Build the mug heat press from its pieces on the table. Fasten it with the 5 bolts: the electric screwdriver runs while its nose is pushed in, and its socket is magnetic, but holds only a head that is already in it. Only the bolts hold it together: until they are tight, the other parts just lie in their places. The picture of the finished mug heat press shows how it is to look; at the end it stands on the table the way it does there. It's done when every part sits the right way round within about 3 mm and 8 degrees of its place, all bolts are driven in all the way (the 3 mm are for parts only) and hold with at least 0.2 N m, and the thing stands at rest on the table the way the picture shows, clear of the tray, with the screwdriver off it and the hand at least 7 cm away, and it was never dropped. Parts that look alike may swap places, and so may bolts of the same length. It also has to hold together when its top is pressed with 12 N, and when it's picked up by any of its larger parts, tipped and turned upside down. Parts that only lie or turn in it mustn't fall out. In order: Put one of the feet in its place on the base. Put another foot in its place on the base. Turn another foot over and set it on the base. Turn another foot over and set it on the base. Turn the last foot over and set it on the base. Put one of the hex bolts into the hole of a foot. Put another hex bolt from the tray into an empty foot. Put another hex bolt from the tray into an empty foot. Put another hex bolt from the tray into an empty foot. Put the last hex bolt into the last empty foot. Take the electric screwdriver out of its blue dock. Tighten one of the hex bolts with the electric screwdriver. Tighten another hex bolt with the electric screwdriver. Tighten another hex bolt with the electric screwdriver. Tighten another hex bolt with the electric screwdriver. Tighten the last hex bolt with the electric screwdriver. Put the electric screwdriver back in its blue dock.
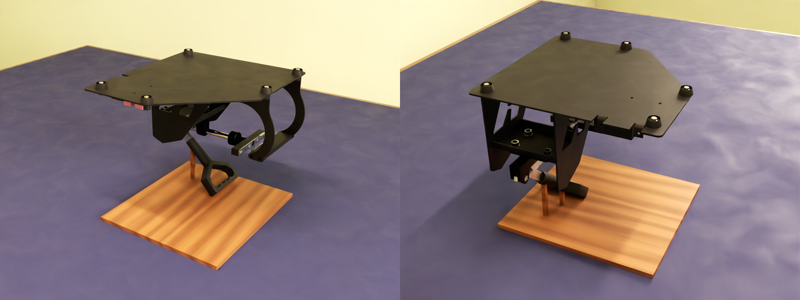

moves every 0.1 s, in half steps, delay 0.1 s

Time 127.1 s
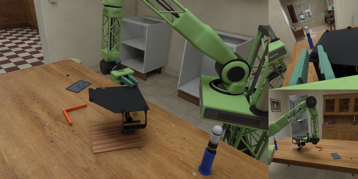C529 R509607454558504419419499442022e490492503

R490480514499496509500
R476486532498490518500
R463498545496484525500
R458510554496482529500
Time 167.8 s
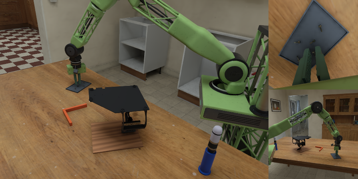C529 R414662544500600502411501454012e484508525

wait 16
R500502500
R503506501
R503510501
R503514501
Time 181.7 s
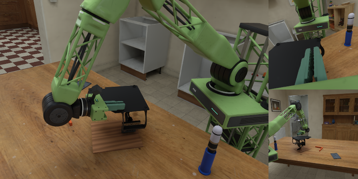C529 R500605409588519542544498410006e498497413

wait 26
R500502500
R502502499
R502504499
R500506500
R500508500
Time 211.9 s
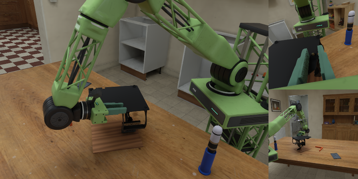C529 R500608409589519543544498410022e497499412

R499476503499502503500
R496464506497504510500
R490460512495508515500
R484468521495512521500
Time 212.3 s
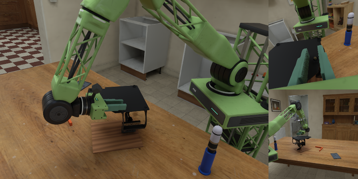C529 R499602410588524540542498409022e500492417

R479482529495516527490
R478488532494516530500
R476488532494516530500
R475486530494516530500
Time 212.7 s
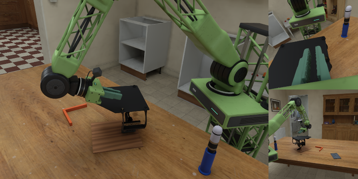C529 R495598417586543529531502405012e505480429

R475484530494516530500
R478486527493514528500
R482490520496512523500
R488492513497508516500
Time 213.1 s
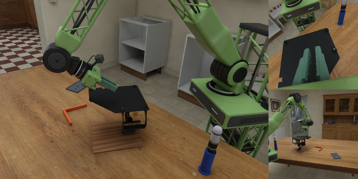C529 R490595423578561517519503402012e511470440

R492496507497504510500
hold
hold
hold
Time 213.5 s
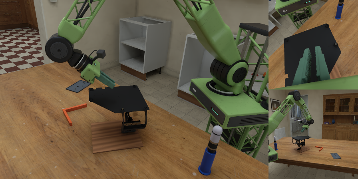C529 R488595424574566514516503401012e512468441

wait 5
B501498499
B506491497
B513480493
B521468489
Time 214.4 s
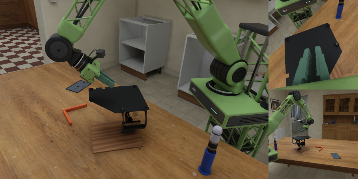C529 R487595425574566514516503401012e511468443

B528459485
R498500501 B532453483
B534452482
B535454483
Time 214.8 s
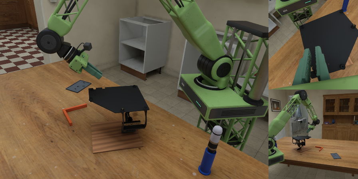C529 R468595450575566510511503401012e490467469

B532458484
B526464487
B520474490
B512486494
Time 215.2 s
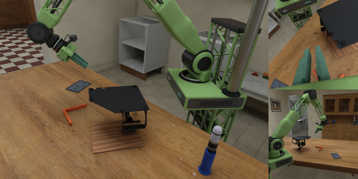C529 R450595472575565507506503400012e474468489

hold
hold
hold
hold
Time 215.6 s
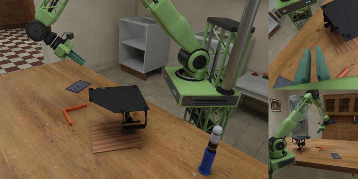C529 R447595475575566506506503400012e473468490

hold
hold
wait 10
R500502500
R498506505501504502500
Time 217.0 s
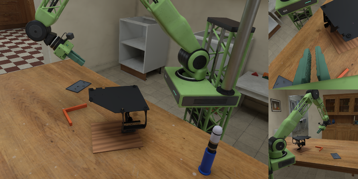C529 R447595475575566506506503400012e473468490

R491514512502508506500
R486528524503514509500
R480542533506520515500
R475554541507524519500
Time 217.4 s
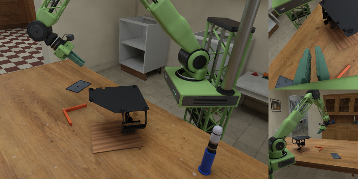C529 R445599479572569502498505400012e471468495

R470560547508526521500
R466566553508528521500
R464568558508528521500
R464568560508528521500
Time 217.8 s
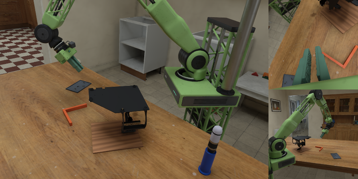C529 R438613489561579492476509403012e467471505

R466566557508528521500
R465562555508528521500
R463564556508528521500
R464566558510528522500
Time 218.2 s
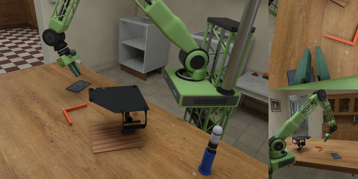C529 R432626500548587486457510410012e463474513

R464566558510528522500
R464566558508528521500
R464566560508528521500
R466562557510528522500
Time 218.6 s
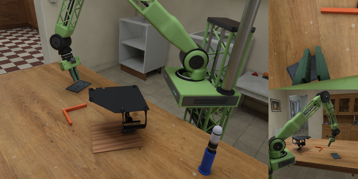C529 R422643515529594484436507424012e457482525

R468556552509528520500
R473552544508524516500
R479544535507518514500
R487538522506510511500
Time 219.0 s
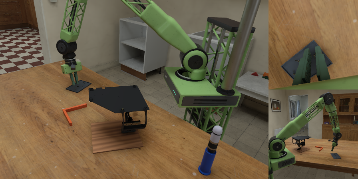C529 R416655526514598486421502438012e452487532

R493528511504506505500
R498518505
R498512501
R500506500
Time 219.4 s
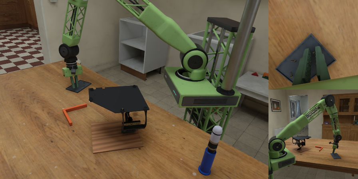C529 R415661528510599487419501441012e450491533

hold
hold
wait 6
R500502500
R501506502
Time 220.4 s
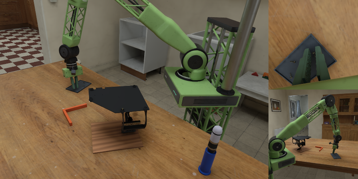C529 R415661528510599488419501441012e450491533

R503512501
R503514501
R500514500
R500508500
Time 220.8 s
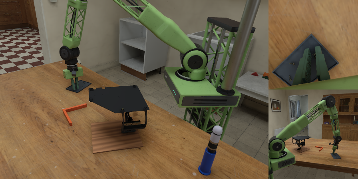C529 R415664528510599487419501441012e448493533

hold
hold
R500502500500500500488
hold
hold
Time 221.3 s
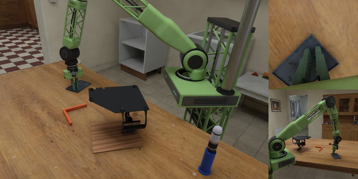C529 R415664528510599488419501441007e448493533

hold
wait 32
R500498500
R501490497
R505480490497498497500
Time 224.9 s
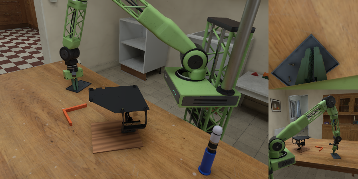C529 R415664528510599488419501441006e449492533

R513466472492494490500
R523454451489492483500
R530450431485490478500
R534452419481488473500
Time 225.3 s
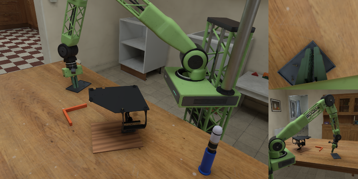C529 R419655520519597482422504437006e452488528

R536452412479486472500
R535448408480486473500
R535446410481488473500
R535448410481488473500
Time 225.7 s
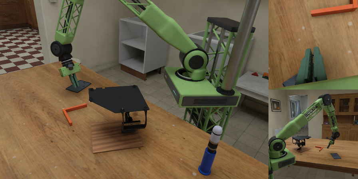C529 R426644501539588472430509429006e453486518

R534448413481488473500
R536446412482488475500
R536444412480488473500
R536444412480488473500
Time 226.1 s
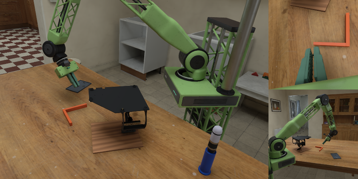C529 R434632482557575467439512422006e454485507

R537446414481486471500
R538444412481486471500
R534446413481488473500
R532444414481488473500
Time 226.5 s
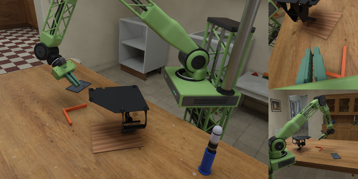C529 R442620463574557464450511414006e454487495

R532444412481488473500
R534446413481488473500
R542450416481488473500
R546458421481486471500
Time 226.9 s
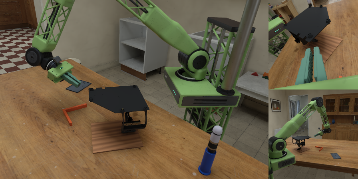C529 R449607445586537466460508409006e455489482

R552470426481486471500
R555478431481486471500
R553488442484488474500
R545500454488492479500
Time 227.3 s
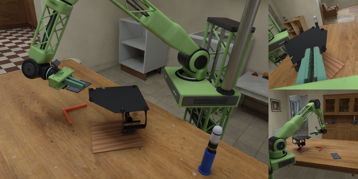C529 R460601429595514472471502404006e456495467

R529510470490494484500
R519516482494496489500
R510514492
R503510497
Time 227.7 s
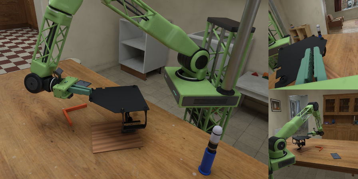C529 R466603424597502475475499403006e454501461

R500506500
hold
R500500500
hold
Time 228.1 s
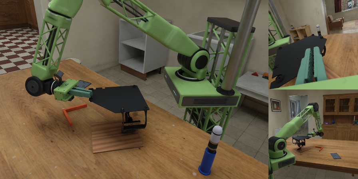C529 R466604423597502475475499403006e454502461

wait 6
R499502498
R499504498
R499506498
R500508500
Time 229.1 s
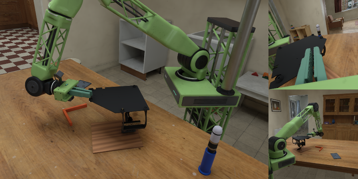C529 R466605423597502475475499403006e453502460

R500510500
hold
hold
hold
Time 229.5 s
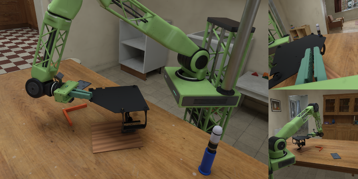C529 R466606423597502475475499403006e453503460

hold
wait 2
R501500502
hold
hold
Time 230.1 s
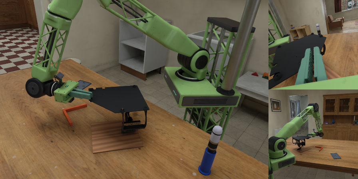C529 R466606423597502475475499403006e453503460

hold
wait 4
R500500500500500500516
hold
hold
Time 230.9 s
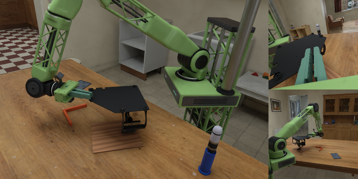C529 R466606423597502475475499403018e453503460

hold
hold
hold
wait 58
R498490501
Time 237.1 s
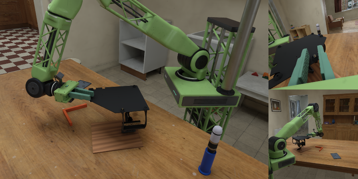C529 R466606423597502475475499403022e453503460

R498478501500502500500
R489472506508508504500
R477470513515516507500
R469476520520522508500
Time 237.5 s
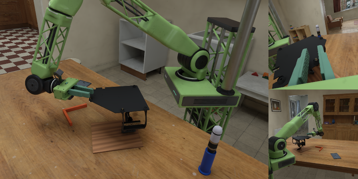C529 R464601424596505471471503404022e455497465

R468488522524526508500
R465496528526526507500
R466500534526526507490
R466510542527526509500
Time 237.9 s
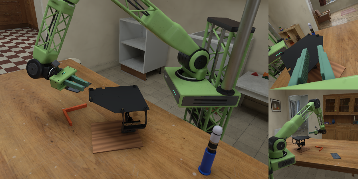C529 R457599430588517456453517413022e457489478

R467516550527524509500
R469520556528522507500
R470528562531520508500
R472536570531520508500
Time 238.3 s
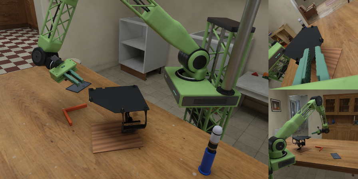C529 R451602439579530447440530426012e457485487

R474538575531520510500
R473540576531518510500
R472540574531518510500
R473542572531520510500
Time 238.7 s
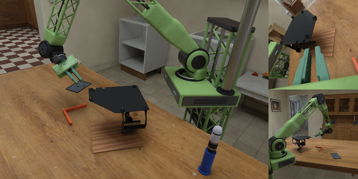C529 R445610455569547445428541444012e458481499

R474540569531520510500
R471540566531520510500
R470540564529520509500
R472538563529522509500
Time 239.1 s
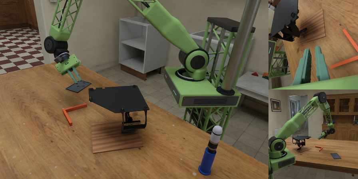C529 R439620470557563448418547467012e459479509

R474536563529522511500
R472538563529522511500
R471538566529522511500
R472540570529522511500
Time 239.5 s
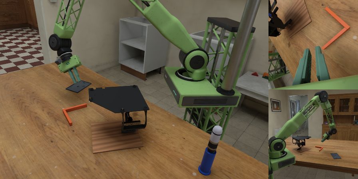C529 R432629486543579456411545494012e460478517

R473540572529522511500
R471542572529522511500
R472544574529522511500
R474542575529522511500
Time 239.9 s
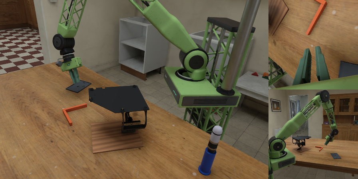C529 R425639502530590468409537519012e459479523

R474540574529522511500
R473536572528522513500
R475536571528522513500
R477536570526524514500
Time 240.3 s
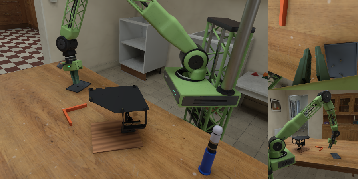C529 R420647518518597483412524541012e457481528

R474536569524524514500
R477536564520524514500
R479538553516522513500
R484534538510516511500
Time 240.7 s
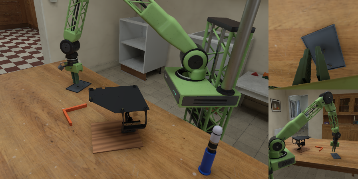C529 R414655533507600497420508559012e454485532

R490530525507510508500
R494524513504504505500
R498514505
R501506502
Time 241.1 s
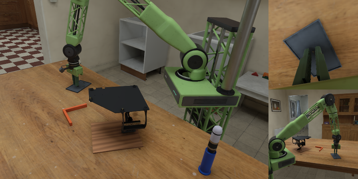C529 R412661538502600501423501564012e451489534

hold
hold
hold
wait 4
R501504497
